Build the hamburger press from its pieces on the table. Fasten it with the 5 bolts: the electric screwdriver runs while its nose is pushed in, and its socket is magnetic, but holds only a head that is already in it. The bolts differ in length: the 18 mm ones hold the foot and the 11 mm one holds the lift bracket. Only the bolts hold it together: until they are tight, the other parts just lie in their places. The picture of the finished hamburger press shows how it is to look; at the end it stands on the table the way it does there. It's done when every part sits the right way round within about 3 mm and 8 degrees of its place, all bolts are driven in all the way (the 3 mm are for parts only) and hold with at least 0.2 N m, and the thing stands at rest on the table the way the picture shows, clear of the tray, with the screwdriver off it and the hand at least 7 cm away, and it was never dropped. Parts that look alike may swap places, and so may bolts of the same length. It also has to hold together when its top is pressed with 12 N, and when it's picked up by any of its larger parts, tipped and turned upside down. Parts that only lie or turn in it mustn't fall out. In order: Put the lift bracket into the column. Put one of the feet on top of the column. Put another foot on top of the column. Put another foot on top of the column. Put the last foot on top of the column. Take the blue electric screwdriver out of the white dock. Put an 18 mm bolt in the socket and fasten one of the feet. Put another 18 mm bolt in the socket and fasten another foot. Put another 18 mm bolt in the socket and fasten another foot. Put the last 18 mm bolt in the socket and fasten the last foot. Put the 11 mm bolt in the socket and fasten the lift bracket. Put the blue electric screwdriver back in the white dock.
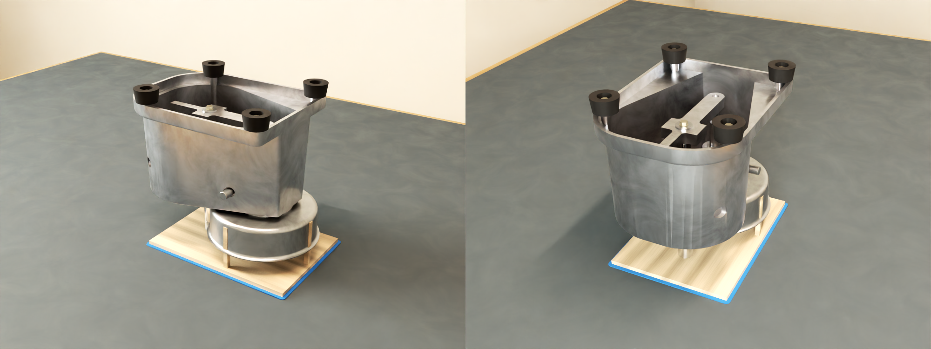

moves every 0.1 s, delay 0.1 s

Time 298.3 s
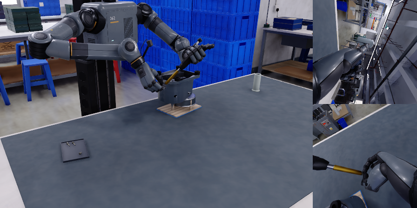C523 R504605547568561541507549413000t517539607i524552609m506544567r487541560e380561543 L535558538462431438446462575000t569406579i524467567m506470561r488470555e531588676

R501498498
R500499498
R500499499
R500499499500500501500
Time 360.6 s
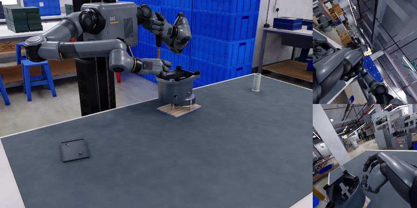C523 R504588558537553577593484466001t517534607i525559609m506544575r487540566e376564546 L485545597403476505503507600000t568405579i524467567m506470560r488471554e529594706

R511491528487488502500 L500504500
R512490529487488502500
R512491529488488501500
R511491527488489501500
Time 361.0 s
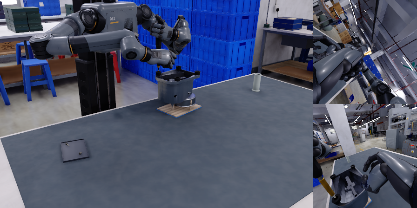C523 R509584571521568570598482488001t517534607i525559609m506544575r487540566e386562541 L485546597403475505503507600000t568405579i524467567m506470560r488471554e528595706

R510492524489490501500
R508493521492492501500e520495494
R506495517495495501500 L499499500500500499500
R503497511497498500500
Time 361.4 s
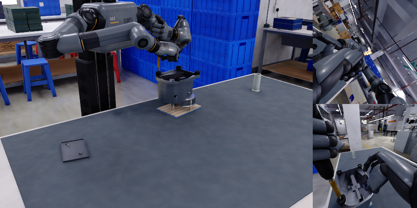C523 R513582580511577563599483502001t517534607i525559609m506544575r487540566e394560539 L485546597403476505503507600000t568405579i524467567m506470560r488471554e528594706

R501499504
hold
hold
hold
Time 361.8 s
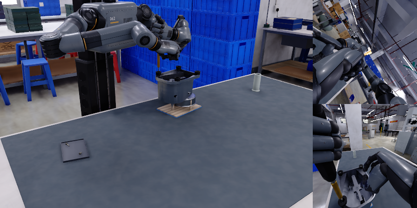C523 R513582581512577562599483503001t517534607i525559609m506544575r487540566e395560539 L485546597403476505503507600000t568405579i524467567m506470560r488471554e529594706

hold
hold
hold
hold
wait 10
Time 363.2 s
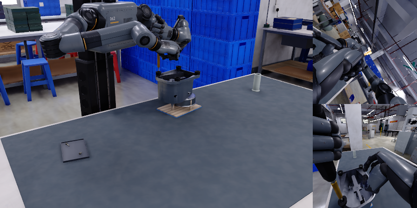C523 R513582581512577562599483503001t517534607i525559609m506544575r487540566e395560539 L485546597403476505503507600000t568405579i524467567m506470560r488471554e529594706

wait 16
L500502500
L499504500
L499505499
L499505499
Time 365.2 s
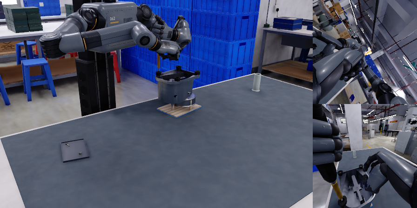C523 R513582581512577562599483503001t517534607i525559609m506544575r487540566e395560539 L485548597403476505503507600000t568405579i524467567m506470560r488471554e528595706

L500504500
L500503500
hold
hold
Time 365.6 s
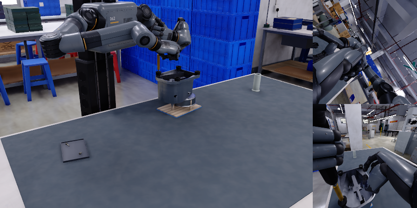C523 R513582581512577562599483503001t517534607i525559609m506544575r487540566e395560539 L485550596403476505503507600000t568405579i524467567m506470560r488471554e527596706

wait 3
L500500501
hold
hold
L499500500
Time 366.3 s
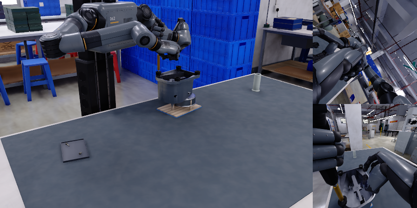C523 R513582581512577562599483503001t517534607i525559609m506544575r487540566e395560539 L485550596403476505503507600000t568405579i524467567m506470560r488471554e527596706

L499502500
L499503501
L499503501
L499503501
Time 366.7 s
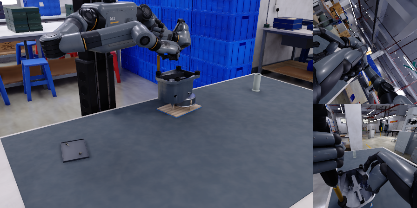C523 R513582581512577562599483503001t517534607i525559609m506544575r487540566e395560539 L485551597403476505503507600000t568405579i524467567m506470560r488471554e527596706

L499503501
L499502500
L499501499
hold
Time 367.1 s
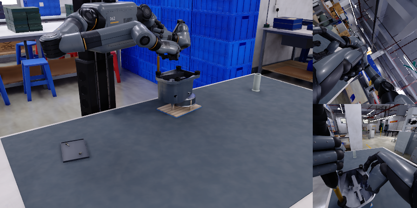C523 R513581581512577562599483503001t517534607i525559609m506544575r487540566e395560539 L484552597403476505503507600000t568405579i524467567m506470560r488471554e526596706

L501500501
L501500502
L501500499
hold
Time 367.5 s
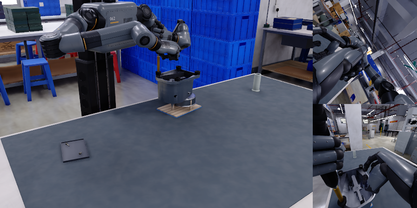C523 R513582581512577562599483503001t517534607i525559609m506544575r487540566e395560539 L485552597403476505503507600000t568405579i524467567m506470560r488471555e526596706

L501501501
L501500503
L500500500
L500500497
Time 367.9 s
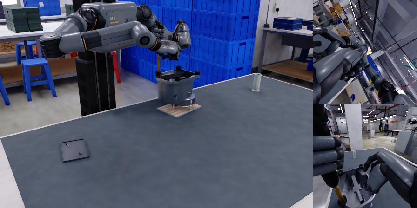C523 R513581581512577562599483503001t517534607i525559609m506544575r487540566e395560539 L485552597403476505503508600000t568405579i524467567m506470560r488471554e526597707

L500500500
L501500503
L501500500
L500500497
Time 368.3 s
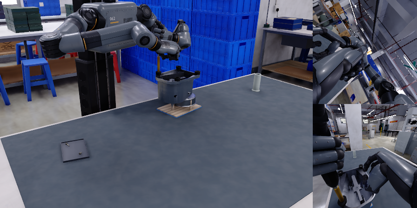C523 R513581581512577562599483503001t517534607i525559609m506544575r487540566e395560539 L485552597403476505503507600000t568405579i524467567m506470560r488471555e526597706

L501500499
hold
hold
hold
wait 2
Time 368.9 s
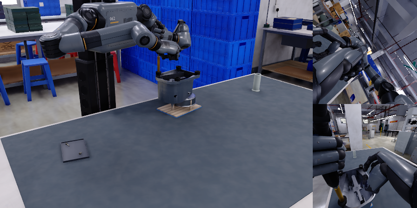C523 R513581581512577562599483503001t517534607i525559609m506544575r487540566e395560539 L485552597403476505503507600000t568405579i524467567m506470560r488471555e526597706

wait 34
R497502498 L500501500
R489506493 L499502501
R480511487499499501500 L498503501
R471515480497499501500 L498503500
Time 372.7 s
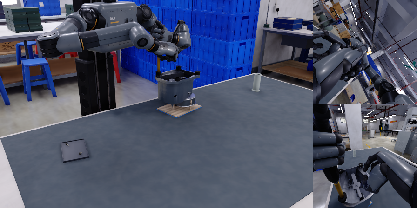C523 R508584578511578562599483503001t517534607i525559609m506544575r487540566e390559540 L485552597403476505503507600000t568405579i524467567m506470560r488471555e526597707

R466518475496499500500 L499503500
R463518474495498501500 L499504500
R461518473494497501500 L500504500
R461517472494497501500e472477512
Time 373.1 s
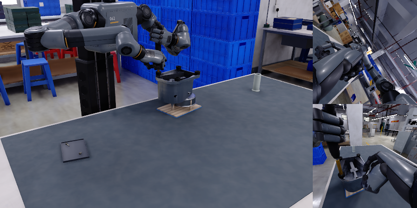C523 R492592566510582556599484507001t517534607i525559609m506544575r487540566e375553544 L484553597403477505503508600000t568405579i524467567m506470560r488471555e526597707

R461517471494498501500 Le500500501
R461517471493498501500
R461517471494497502500e482479513 L501503499
R461515471494497502500 Le499502501
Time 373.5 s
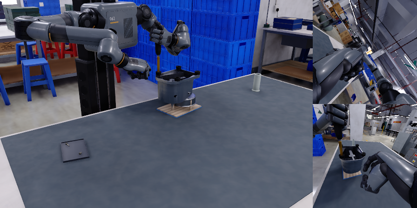C523 R476599555508587549598486510001t517534607i525559609m506544575r487540566e367545549 L484553597403478505503508600000t568405579i524467567m506470560r488471555e526597707

R461515472494497501500e482493513 L501503500
R460516472494498501500
R460518472494498501500
R461518472493497502500
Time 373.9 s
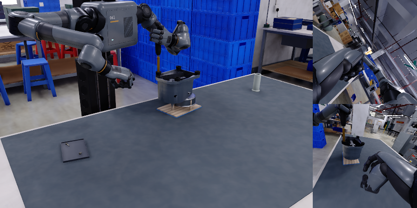C523 R457607542505592540598488515001t517534607i525559609m506544575r487540566e357543556 L484553597403478505503508600000t568405579i524467567m506470560r488471554e526596707

R462518472493498502500 L502503499
R461518471493498501500
R461519471493497501500e490509510 L501503500
R461520471493497501500
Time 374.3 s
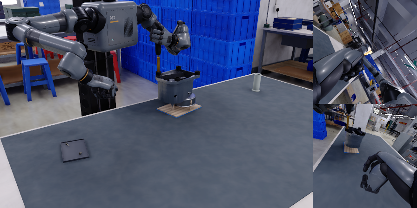C523 R440615529503595530598491520001t517534607i525559609m506544575r487540566e351548562 L484554597403478505503508600000t568405579i524467567m506470560r488471555e526596707

R462521472492498501500 L501503499
R463523473492498501500e495506506
R464524474491497501500 L501503500
R465526475490497502500
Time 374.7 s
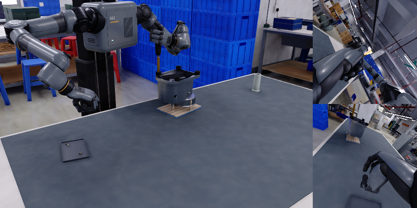C523 R423625517501598518597494524001t517534607i525559609m506544575r487540566e349552565 L484554597403478505503508600000t568405579i524467567m506470560r488471555e526596707

R467529477490497501500 L501503500
R470533478489497501500e500513502
R475536481490497501500 L501503500
R484535488493498501500
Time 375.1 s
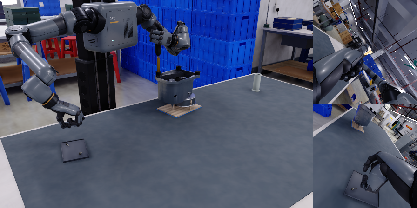C523 R409639507500600503596499529001t517534607i525559609m506544575r487540566e349559566 L484554597403478505503508600000t568405579i524467567m506470560r488471555e526597707

R492532494495499501500 L501503499
R497525498
R500516500e504506498 L501503500
L501503500
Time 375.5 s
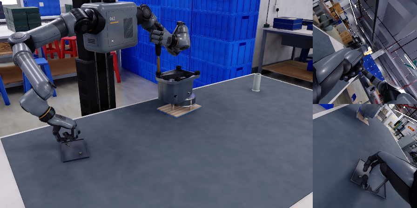C523 R407650506499600499595501530001t517534607i525559609m506544575r487540566e351565566 L484554597403478505503508600000t568405579i524467567m506470560r488471555e526597707

R501501500
L501504500
hold
hold
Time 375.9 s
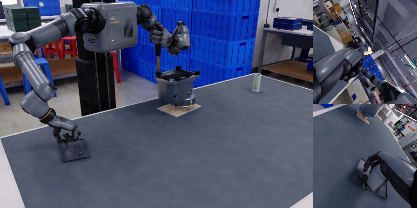C523 R407651506499600498595502530001t517534607i525559609m506544575r487540566e351565566 L484555597403478505503508600000t568405579i524467567m506469561r488471555e526597707

L500503500
hold
hold
hold
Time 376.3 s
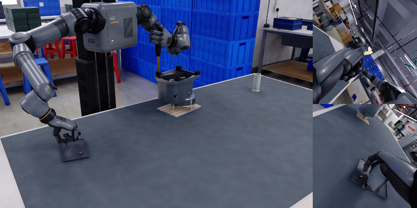C523 R407651506499600498595502530001t517534607i525559609m506544575r487540566e351565566 L484555597403478505503508600000t568405579i524467567m506470561r488471555e526597707

hold
hold
L501502500
L502499499
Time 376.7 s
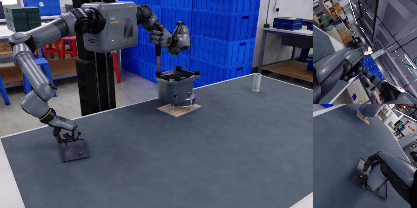C523 R407651506499600498595502530001t517534607i525559609m506544575r487540566e351565566 L484555597403478505504508600000t568405579i524467567m506470561r488471555e526597707

L503497499
L502497500
L501498500
hold
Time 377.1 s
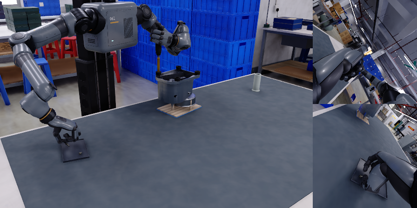C523 R407651505499600498595502530001t517534607i525559609m506544575r487540566e351565566 L485554597403476505503507600000t568405579i524467567m506470561r488471555e526597707

hold
hold
hold
hold
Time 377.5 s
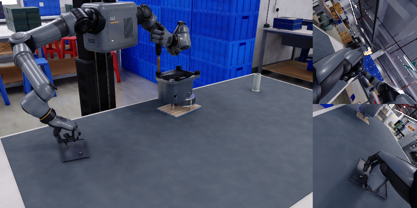C523 R407651506499600498595502530001t517534607i525559609m506544575r487540566e351565566 L485554597403476505503507600000t568405579i524467567m506470561r488471555e526597707

hold
hold
hold
hold
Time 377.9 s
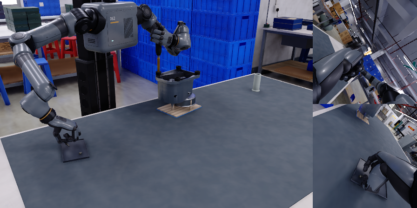C523 R407651506499600498595502530001t517534607i525559609m506544575r487540566e351565566 L485554597403476505503507600000t568405579i524467567m506470561r488471555e526597707

hold
hold
hold
hold
